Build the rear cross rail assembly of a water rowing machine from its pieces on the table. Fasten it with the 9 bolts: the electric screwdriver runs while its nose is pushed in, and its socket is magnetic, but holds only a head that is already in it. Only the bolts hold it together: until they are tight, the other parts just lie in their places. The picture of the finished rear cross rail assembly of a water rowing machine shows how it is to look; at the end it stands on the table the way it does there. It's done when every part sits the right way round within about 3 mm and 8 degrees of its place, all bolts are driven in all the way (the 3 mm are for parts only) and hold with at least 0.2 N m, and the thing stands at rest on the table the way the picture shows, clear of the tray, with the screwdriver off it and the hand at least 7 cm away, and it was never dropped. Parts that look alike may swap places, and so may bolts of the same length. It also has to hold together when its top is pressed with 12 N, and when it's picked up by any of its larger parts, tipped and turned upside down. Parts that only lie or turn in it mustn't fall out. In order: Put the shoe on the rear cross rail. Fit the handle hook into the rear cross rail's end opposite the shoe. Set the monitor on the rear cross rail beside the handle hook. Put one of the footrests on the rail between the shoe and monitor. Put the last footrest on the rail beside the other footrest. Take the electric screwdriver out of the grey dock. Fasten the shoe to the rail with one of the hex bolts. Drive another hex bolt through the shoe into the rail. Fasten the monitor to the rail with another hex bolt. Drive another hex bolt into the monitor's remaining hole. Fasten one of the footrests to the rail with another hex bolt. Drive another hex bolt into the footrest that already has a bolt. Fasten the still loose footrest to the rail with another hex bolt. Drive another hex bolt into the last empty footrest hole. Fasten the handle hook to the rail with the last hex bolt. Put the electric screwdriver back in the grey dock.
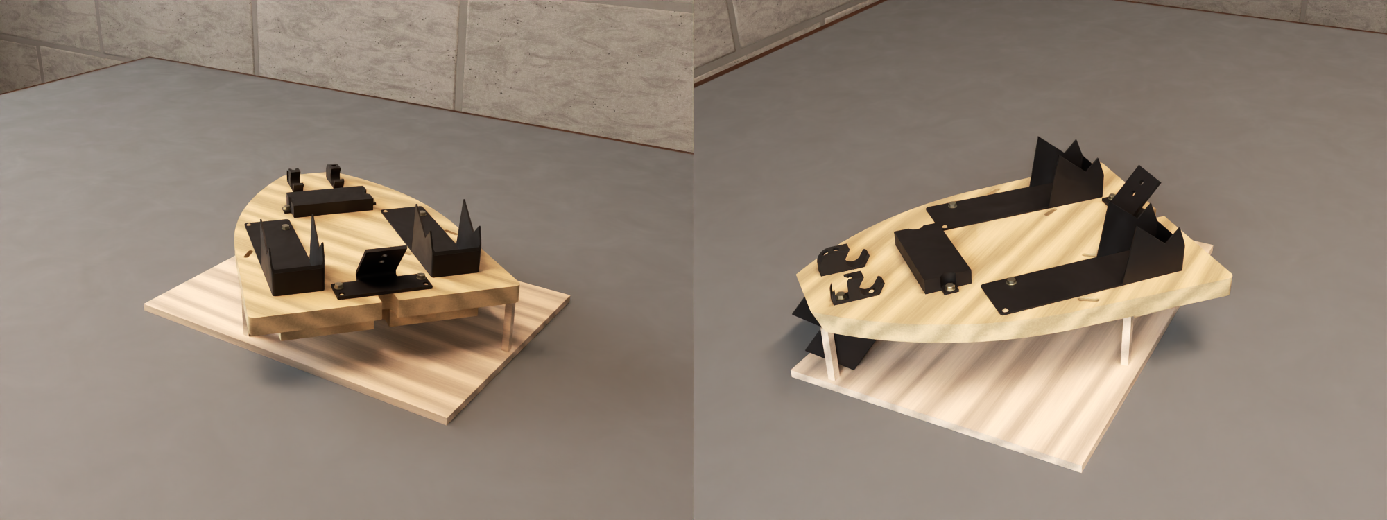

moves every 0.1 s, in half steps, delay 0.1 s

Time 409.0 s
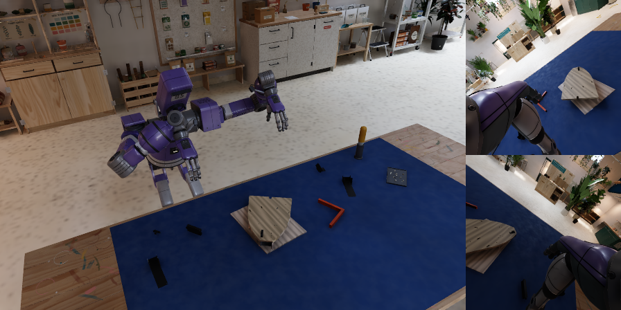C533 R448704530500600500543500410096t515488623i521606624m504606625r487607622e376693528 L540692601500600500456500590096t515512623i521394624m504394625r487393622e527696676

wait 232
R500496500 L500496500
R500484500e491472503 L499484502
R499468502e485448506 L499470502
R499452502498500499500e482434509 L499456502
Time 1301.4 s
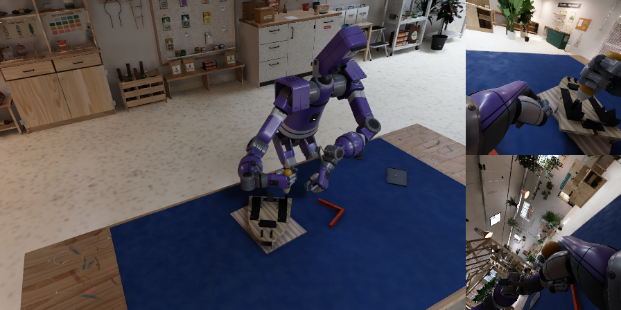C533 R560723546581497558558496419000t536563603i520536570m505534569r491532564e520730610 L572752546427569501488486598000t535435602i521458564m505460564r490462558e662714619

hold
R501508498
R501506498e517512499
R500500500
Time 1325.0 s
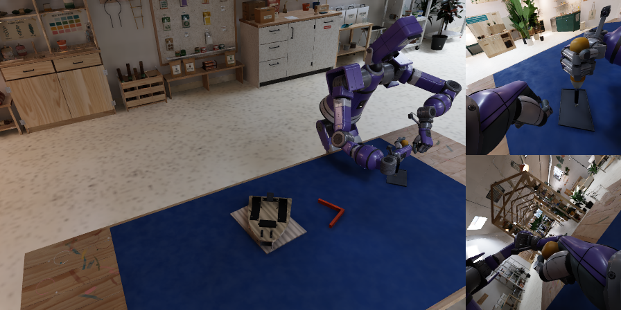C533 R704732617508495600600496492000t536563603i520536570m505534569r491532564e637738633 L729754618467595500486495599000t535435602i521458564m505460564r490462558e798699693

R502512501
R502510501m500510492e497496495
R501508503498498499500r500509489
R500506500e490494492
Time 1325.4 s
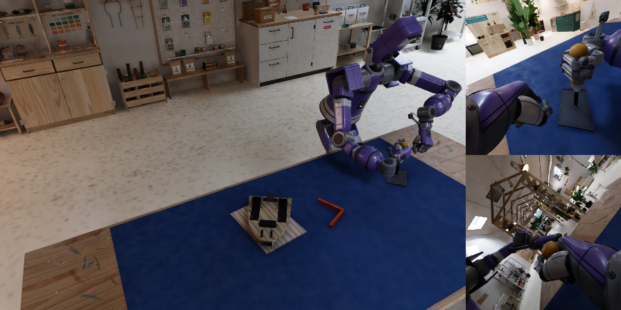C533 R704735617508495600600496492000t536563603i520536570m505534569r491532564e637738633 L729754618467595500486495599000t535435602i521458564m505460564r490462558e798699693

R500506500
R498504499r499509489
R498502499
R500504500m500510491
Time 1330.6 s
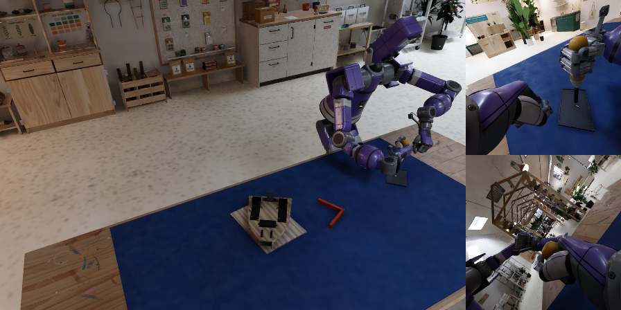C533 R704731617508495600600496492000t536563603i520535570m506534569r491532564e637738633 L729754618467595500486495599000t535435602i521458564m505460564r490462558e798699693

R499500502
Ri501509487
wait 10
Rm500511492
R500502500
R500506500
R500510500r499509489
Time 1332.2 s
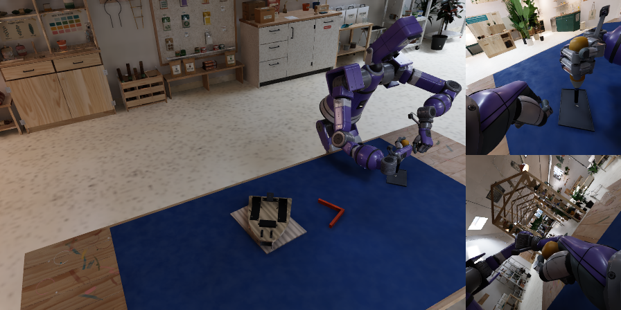C533 R704732617508495600600496492000t536563603i520536570m506535570r491532564e637738633 L729754618467595500486495599000t535435602i521458564m505460564r490462558e798699693

R499510502
R499510502
R499510502
R500510500
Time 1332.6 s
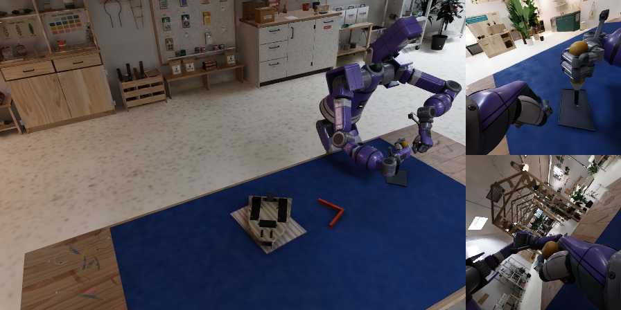C533 R704734617508495600600496492000t536563603i520536570m506535570r491532564e637738633 L729754618467595500486495599000t535435602i521458564m505460564r490462558e798699693

R500508500
R499506502
R501506503
R502506501
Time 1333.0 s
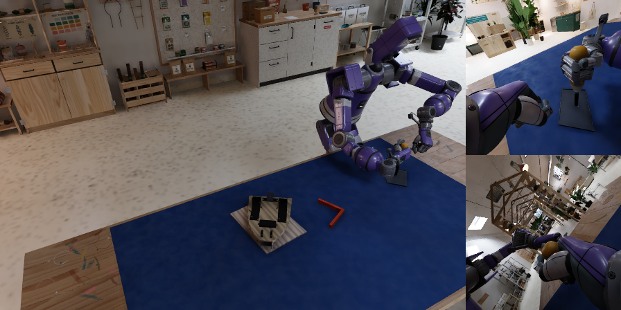C533 R703736617508495600600496492000t536563603i520536570m506535570r491532564e637738633 L729754618467595500486495599000t535435602i521458564m505460564r490462558e798699693

R500498500
Rm499510491
hold
hold
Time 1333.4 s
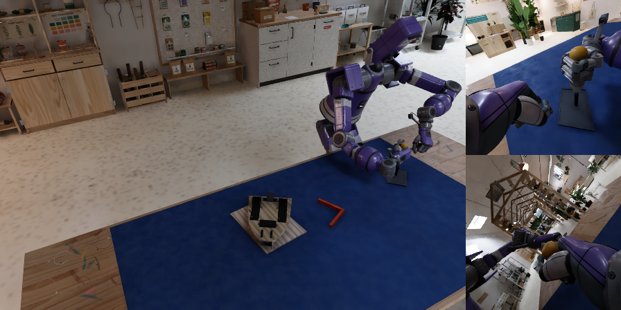C533 R704736617508495600600496492000t536563603i520536570m505534570r491532564e637738633 L729754618467595500486495599000t535435602i521458564m505460564r490462558e798699693

hold
hold
hold
Rm500510491
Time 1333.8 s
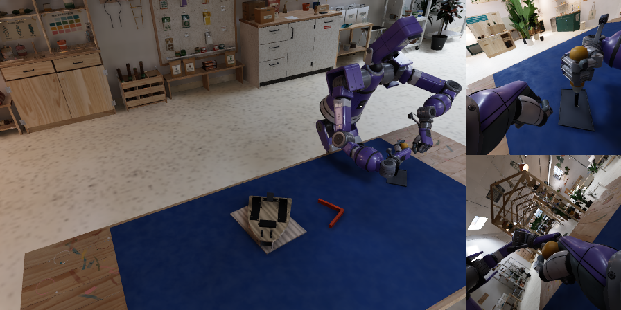C533 R704736617508495600600496492000t536563603i520535570m505534569r491532563e638738633 L729754618467595500486495599000t535435602i521458564m505460564r490462558e798699693

R499500497r500509489
hold
R497502497
hold
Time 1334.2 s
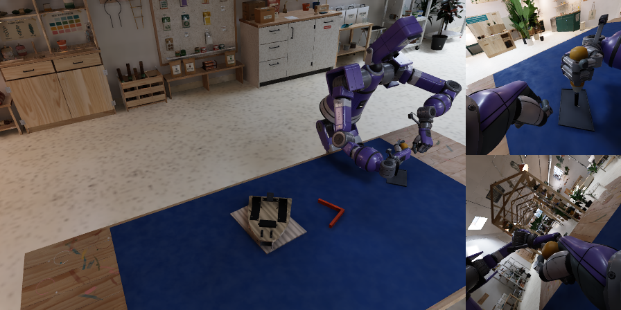C533 R703736617508495600600496492000t536563603i520535570m505534569r491532563e638738633 L729754618467595500486495599000t535435602i521458564m505460564r490462558e798699693

hold
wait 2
R502500501
R503500503m500511492
Rr499509490
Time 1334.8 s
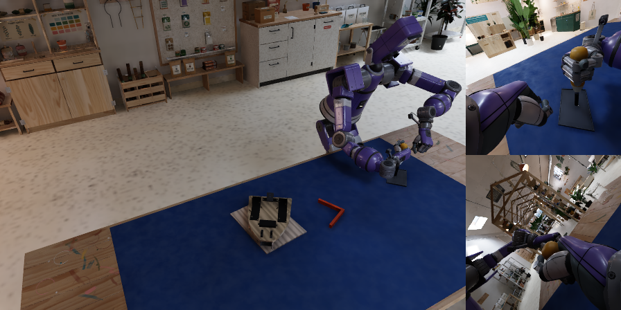C533 R703736617508495600600496492000t536563603i520536570m505534569r491532563e638738633 L729754618467595500486495599000t535435602i521458564m505460564r490462558e798699693

hold
hold
hold
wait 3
R501500503500504500500
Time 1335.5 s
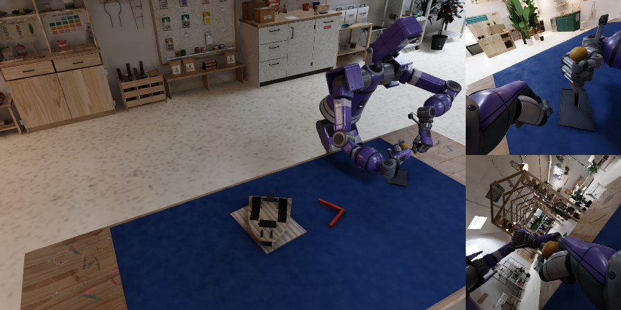C533 R703736617508495600600496492000t536563603i520536570m505534570r491532564e638738633 L729754618467595500486495599000t535435602i521458564m505460564r490462558e798699693

R502500507500510500500
R504500512500518500500
R509500518500526500500
R510500520501534498500
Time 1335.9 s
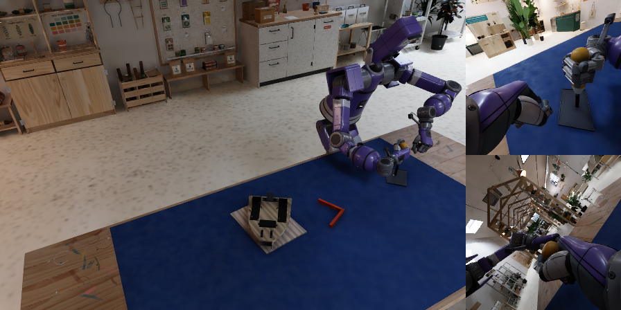C533 R705736619517496598598496483000t536563603i520536570m505535570r491532564e635740636 L729754618467595500486495599000t535435602i521458564m505460564r490462558e798699693

R510500520501538498500
R511500518502538501500
R511500518502538501500m501510491
R510500516502538501500
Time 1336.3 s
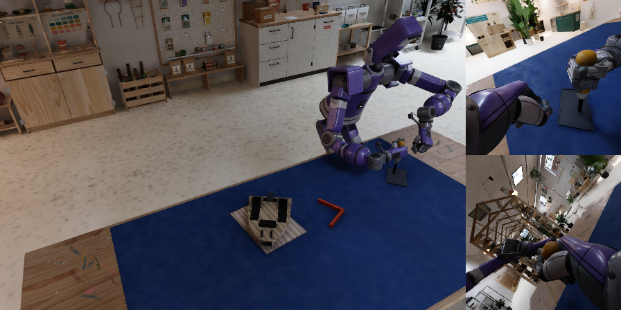C533 R708736622542495591591496458000t536563603i520536570m505535570r491532564e627746649 L729754618467595500486495599000t535435602i521458564m505460564r490462558e798699693

R510500514501538498500
R510500514501538498500m500510491
R510500514500538500500
R507500511502536501500
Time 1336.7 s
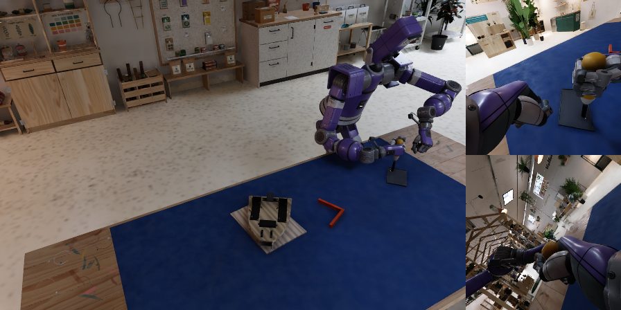C533 R711736625565495576576496435000t536563603i520536570m506534569r491532564e621750663 L729754618467595500486495599000t535435602i521458564m505460564r490462558e798699693

R505500510502532501500
R503500509500522500500
R501502511500512500500
R497500510m499510491
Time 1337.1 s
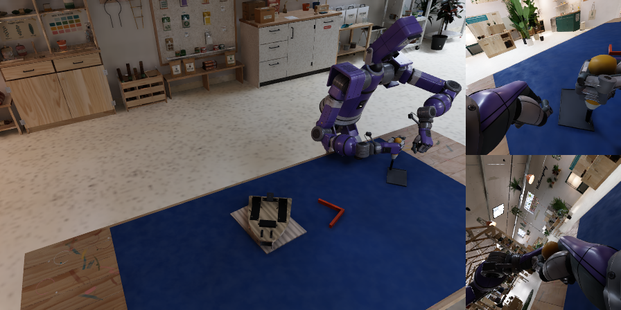C533 R712736626578495562562496422000t536563603i520536570m506534569r491532564e619751676 L729754618467595500486495599000t535435602i521458564m505460564r490462558e798699693

R494500511
R496500511i501509487
R499500510
R499502508
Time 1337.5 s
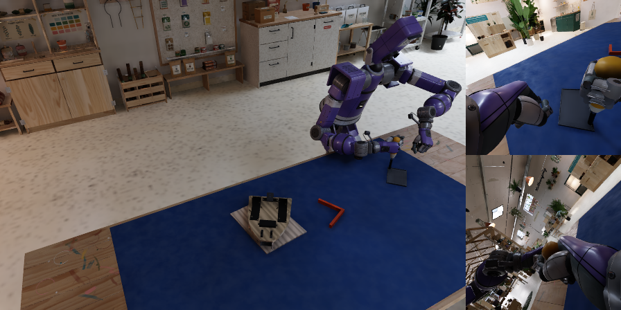C533 R712736628579495561561496421000t536563603i520535570m505534569r491532564e618751679 L729754618467595500486495599000t535435602i521458564m505460564r490462558e798699693

Rr500509489
hold
hold
hold
R500500500m500510492e529510522
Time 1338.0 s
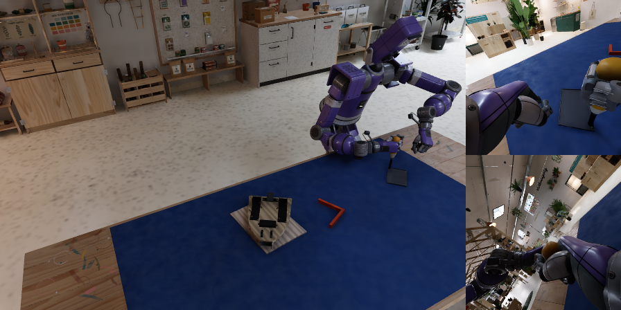C533 R712736629579495562561495421000t536563603i520535570m505534569r491532564e618751679 L729754618467595500486495599000t535435602i521458564m505460564r490462558e798699693

R502494501
R503490499504502499500
R501486484510504501500
R501486465520504502500
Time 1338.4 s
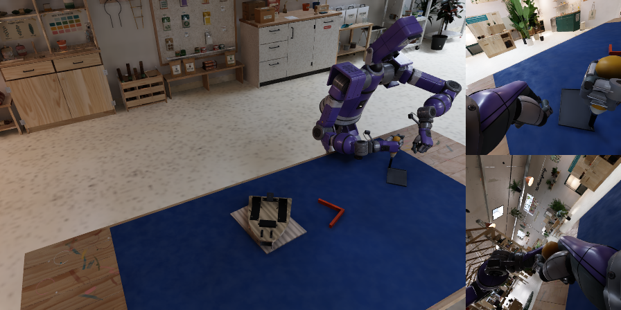C533 R712735629579494561561497421000t536563603i520536570m505534570r491532564e622752682 L729754618467595500486495599000t535435602i521458564m505460564r490462558e798699693

R502490442533506502500
R502498429544510502500
R501504420547512503500
R501508420549510504500
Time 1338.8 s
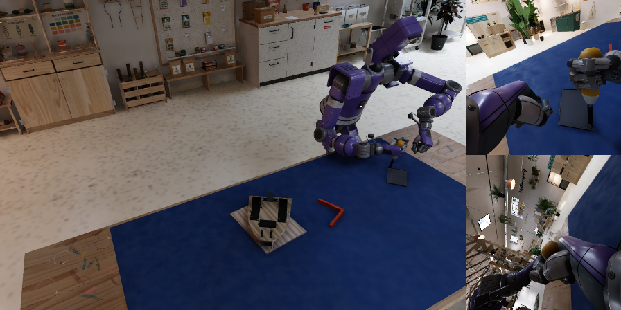C533 R712733616582480553557518420000t536563603i520536570m505534570r491532564e622752675 L729754618467595500486495599000t535435602i521458564m505460564r490462558e798699693

R499514420549510504500
R496520421549512504500
R496526423547512503500
R496532427547510503500
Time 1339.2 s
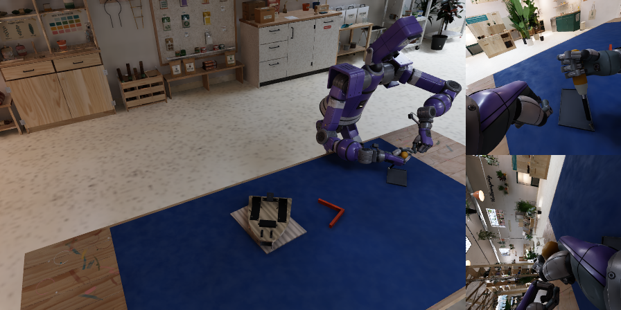C533 R712736598586465537551547428000t536563603i520536570m505534570r491532564e624751666 L729754618467595500486495599000t535435602i521458564m505460564r490462558e798699693

R495538431549510504500
R493542439549510504500m500510491
R493542456541510503500r499509489
R495538469530508504500
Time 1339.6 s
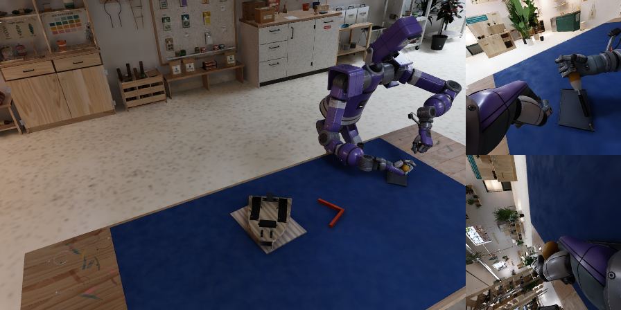C533 R711744584588456517546570445000t536563603i520536570m505534569r491532564e626750659 L729754618467595500486495599000t535435602i521458564m505460564r490462558e798699693

R498530487516504503500
R498522499
R500516506
R501512504501500503500
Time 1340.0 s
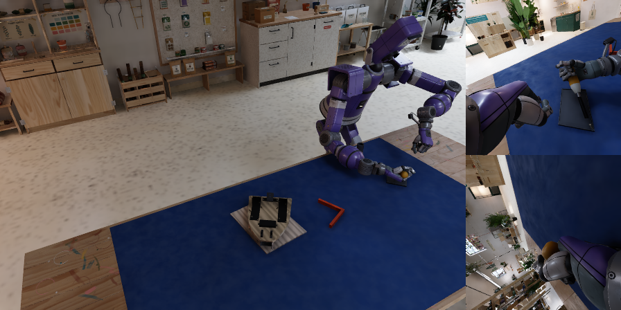C533 R711751581589455511544575451000t536563603i520536570m505534569r491532564e627749658 L729754618467595500486495599000t535435602i521458564m505460564r490462558e798699693

hold
hold
hold
hold
hold
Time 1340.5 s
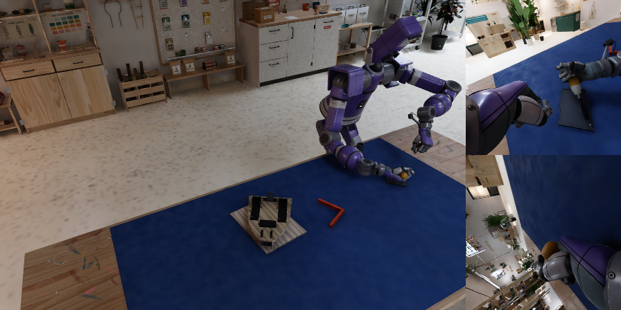C533 R711752582589456510544576452000t536563603i520536570m506534569r491532563e627750658 L729754618467595500486495599000t535435602i521458564m505460564r490462558e798699693

hold
hold
hold
hold
Ri501508487
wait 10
Rm500511492
hold
Rr500509490
R500500500
hold
hold
hold
Rr499509490
Rm499510491
R499496502
R501482503494498500500
R504466508488496498500
